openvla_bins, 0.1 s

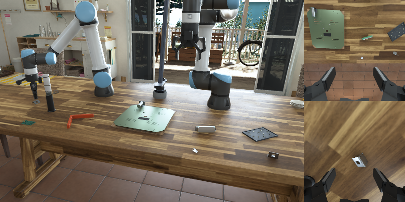R -773 -39 1490, -1 93 37, -45 -33 83, 85. L 162 -194 1006, -1 93 36, 96 10 -24, 85. Camera 1338, 1 -93 -37

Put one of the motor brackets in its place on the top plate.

127 129 128 128 135 131 147 128 128 128 128 128 128 255
